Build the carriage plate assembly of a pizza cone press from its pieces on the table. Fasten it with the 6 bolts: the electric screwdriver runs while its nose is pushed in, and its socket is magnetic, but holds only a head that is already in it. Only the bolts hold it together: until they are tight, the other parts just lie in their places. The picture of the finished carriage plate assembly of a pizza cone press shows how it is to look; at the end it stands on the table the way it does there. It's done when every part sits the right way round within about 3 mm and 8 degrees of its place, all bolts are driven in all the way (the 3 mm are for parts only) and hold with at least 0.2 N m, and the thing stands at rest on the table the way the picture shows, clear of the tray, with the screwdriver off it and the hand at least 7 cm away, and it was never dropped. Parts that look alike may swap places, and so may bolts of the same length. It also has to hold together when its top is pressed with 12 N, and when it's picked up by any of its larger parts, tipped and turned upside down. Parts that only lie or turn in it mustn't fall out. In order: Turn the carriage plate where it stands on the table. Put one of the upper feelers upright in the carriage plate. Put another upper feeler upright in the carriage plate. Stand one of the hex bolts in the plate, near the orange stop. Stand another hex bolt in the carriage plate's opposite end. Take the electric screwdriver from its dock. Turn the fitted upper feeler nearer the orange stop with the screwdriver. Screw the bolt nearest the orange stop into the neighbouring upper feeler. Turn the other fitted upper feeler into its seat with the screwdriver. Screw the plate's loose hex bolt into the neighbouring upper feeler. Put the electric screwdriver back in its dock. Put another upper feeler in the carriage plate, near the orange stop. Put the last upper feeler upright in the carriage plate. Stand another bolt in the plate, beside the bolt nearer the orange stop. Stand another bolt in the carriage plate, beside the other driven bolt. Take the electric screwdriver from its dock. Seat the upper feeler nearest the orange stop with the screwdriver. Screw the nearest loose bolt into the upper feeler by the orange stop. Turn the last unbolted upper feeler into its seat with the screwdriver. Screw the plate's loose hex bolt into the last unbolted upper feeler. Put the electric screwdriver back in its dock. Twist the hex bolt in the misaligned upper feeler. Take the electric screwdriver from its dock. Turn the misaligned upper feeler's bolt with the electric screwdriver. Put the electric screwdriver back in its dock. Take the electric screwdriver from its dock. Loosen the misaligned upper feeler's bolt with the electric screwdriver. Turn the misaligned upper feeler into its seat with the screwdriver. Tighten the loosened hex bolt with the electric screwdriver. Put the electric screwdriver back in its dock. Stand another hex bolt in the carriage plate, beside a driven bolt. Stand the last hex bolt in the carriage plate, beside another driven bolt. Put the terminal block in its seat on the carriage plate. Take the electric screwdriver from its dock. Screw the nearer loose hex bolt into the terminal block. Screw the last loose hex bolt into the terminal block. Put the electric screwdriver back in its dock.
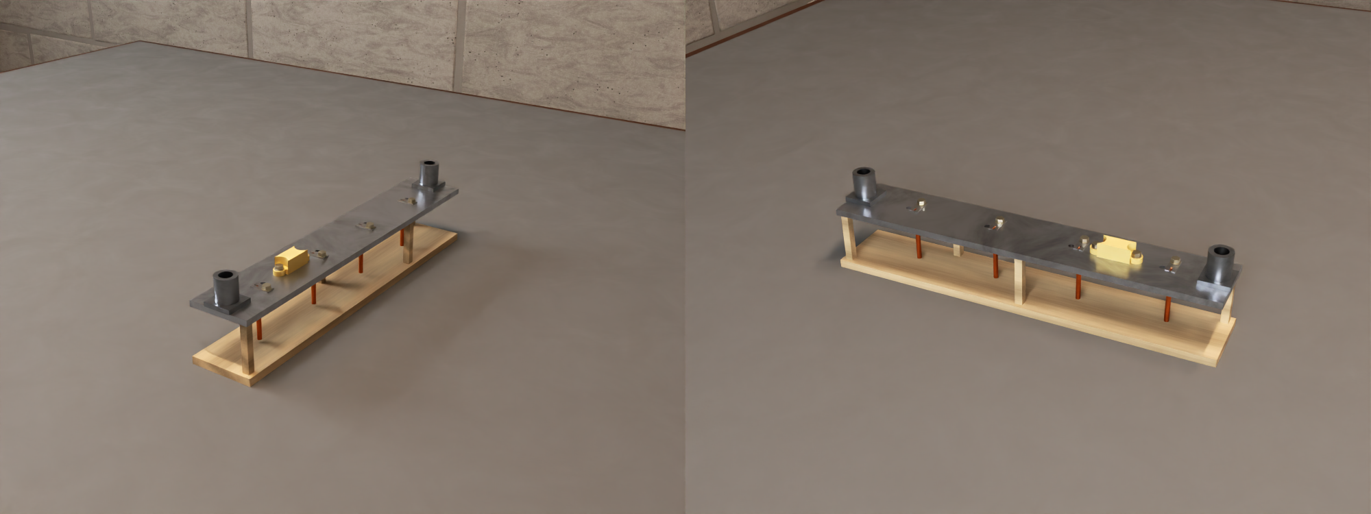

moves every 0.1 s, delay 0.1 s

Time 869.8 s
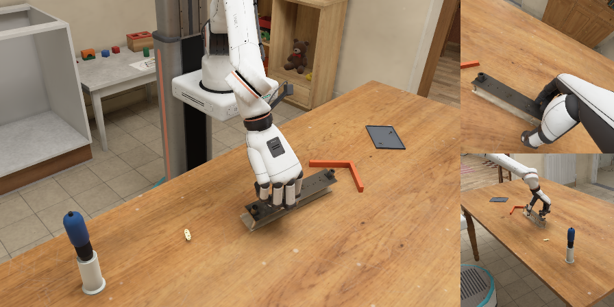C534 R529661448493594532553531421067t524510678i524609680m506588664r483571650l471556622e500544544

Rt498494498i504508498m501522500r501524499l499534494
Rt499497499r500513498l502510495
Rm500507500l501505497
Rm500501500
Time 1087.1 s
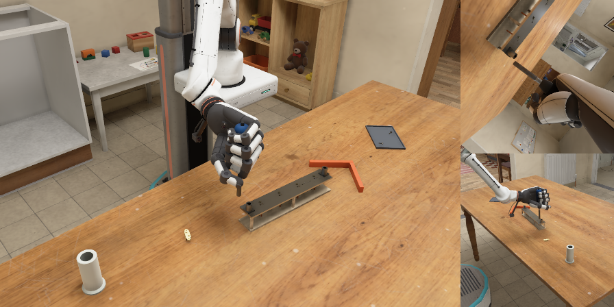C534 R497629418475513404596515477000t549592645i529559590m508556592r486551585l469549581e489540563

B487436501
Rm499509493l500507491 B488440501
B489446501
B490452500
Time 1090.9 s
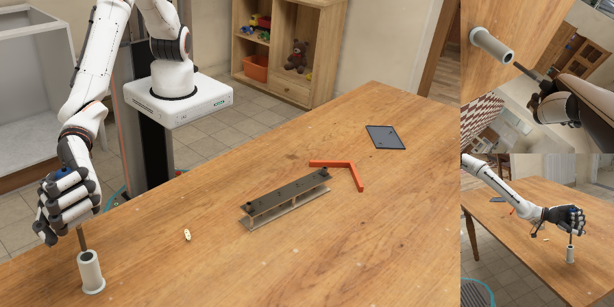C534 R416625373444513418583515446000t549592645i530560590m508556592r486551585l469549581e438548527

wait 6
Ri499502497l499507491
hold
hold
hold
hold
hold
Ri501501497
R500500502
R499503503501500498500
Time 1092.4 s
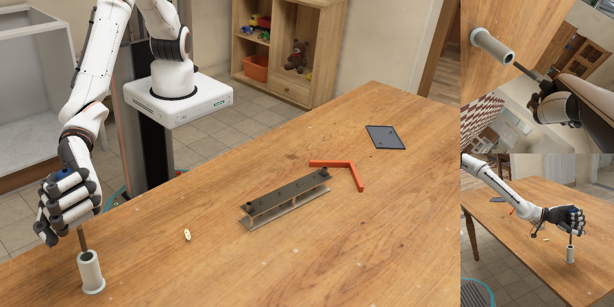C534 R416625373444513418583515446000t549592645i529560590m508556592r486551585l469549581e438548527

R499508503r498509493
R499511503
R500517503500500499500
R500521503
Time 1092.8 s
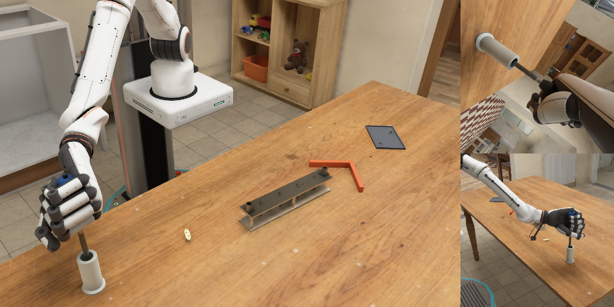C534 R416630374444514418583514446000t549592645i530559590m508556592r486551585l469549581e438549526

R500524502
R500522501
R500521502
R501519502
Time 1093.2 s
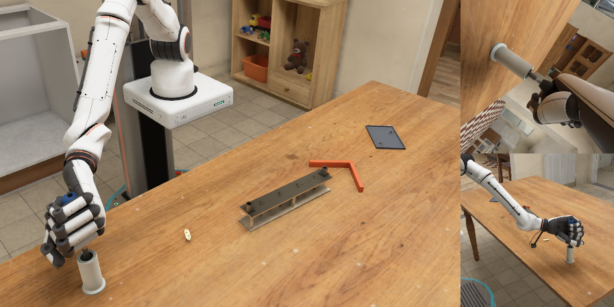C534 R416641374444514418583514446000t549592645i530559590m508556592r486551585l469549581e437554522

R501512501
R501507501i499502497
R501501501r499509494
Rl500507491
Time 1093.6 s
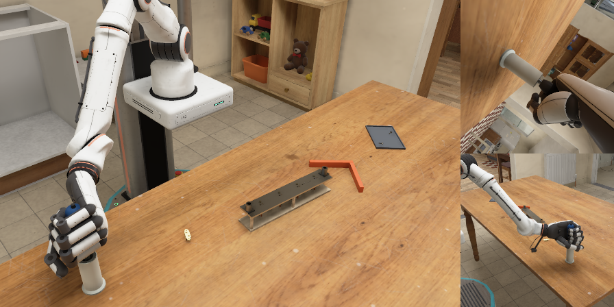C534 R416646374444514418583514446000t549592645i529560590m508556592r486551585l469549581e436557519

hold
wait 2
R500499501i501502497
R500500501
R500501501
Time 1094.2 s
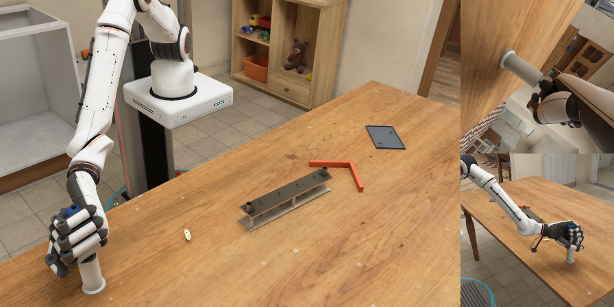C534 R416647374444514418583514446000t549592645i529560590m508556592r486551585l469549581e436557519

R500502501
R500503500r499509493
R500503500
R500503501500500500500
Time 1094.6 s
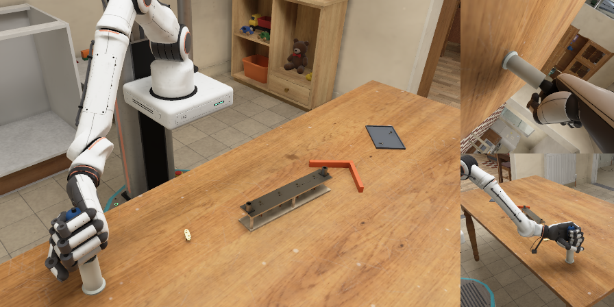C534 R416648374444514418583514446000t549592645i529560590m508556592r486551585l469549581e436559518

R500503501
R500502501l499507492
R500501502
R500498501
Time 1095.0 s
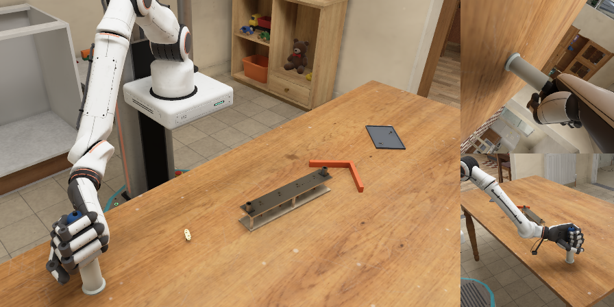C534 R416650373444514418583514446000t549592645i529560590m508556592r486551585l469549581e436560517

Rl500507492
hold
Ri500501497
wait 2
R500498501500500500500i500500501m500501499r500501499l501502499
Rt499495506i499492513m500500504r500501500
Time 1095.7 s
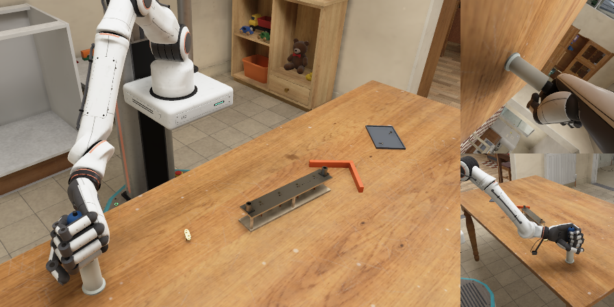C534 R416650373444514418583514446000t549592645i529560590m508556592r486551585l469549581e436560517

Rt498474522i499497550m500500526r500498515l501500503
Rt487431533i502533581m499533569r498513557l501500530
Rt480418524i506584573m498576578r493562584l495531565
R499499501t481434510i504589535m498589553r497588568l489581563
